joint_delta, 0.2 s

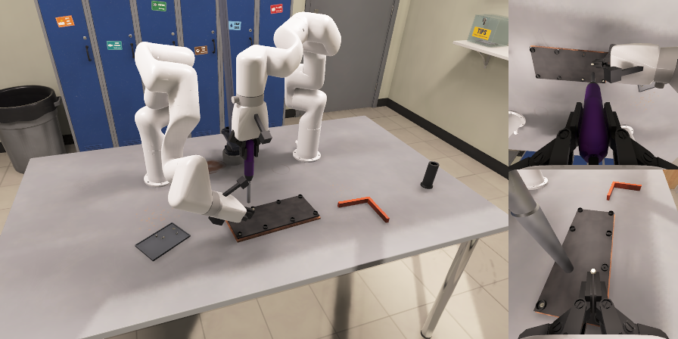R joints 38 25 -31 123 72 74 35, 473 -91 88, -21 79 -58, 97 26 0, 2. L joints 42 15 6 87 -1 79 58, 437 -73 299, 0 0 -100, 17 -99 0, 30. Camera 1318 -363 816, -80 28 -54, 32 95 2

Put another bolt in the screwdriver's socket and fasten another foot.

R499500500499493505497498 L500500500498500501500470
